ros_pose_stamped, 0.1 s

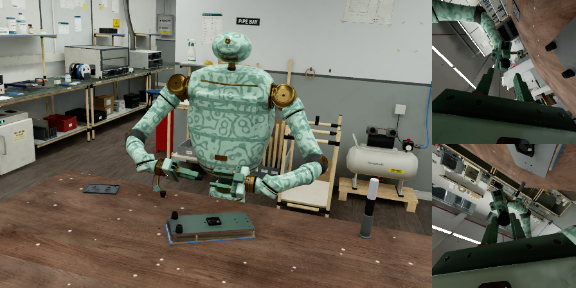R 429 -17 960, -2 100 -9, -73 -8 -67, 26. L 430 61 966, 2 -100 0, 71 2 -71, 44. Base. Camera 1757 454 1515, -92 -27 -29, -30 95 5
right_pose: {position: {x: 0.4293, y: -0.0170, z: 0.9604}, orientation: {x: -0.680, y: 0.290, z: 0.277, w: 0.614}}
right_gripper: {position: 0.0258}
left_pose: {position: {x: 0.4299, y: 0.0612, z: 0.9659}, orientation: {x: 0.265, y: 0.657, z: -0.650, w: 0.276}}
left_gripper: {position: 0.0436}
base: {forward: 0.0000, left: 0.0000, turn_left: 0.000}

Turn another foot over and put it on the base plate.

right_pose: {position: {x: 0.4318, y: 0.0019, z: 0.9664}, orientation: {x: -0.658, y: 0.269, z: 0.279, w: 0.646}}
right_gripper: {position: 0.0198}
left_pose: {position: {x: 0.4300, y: 0.0614, z: 0.9657}, orientation: {x: 0.265, y: 0.657, z: -0.650, w: 0.276}}
base: {forward: 0.0001, left: 0.0002, turn_left: 0.000}
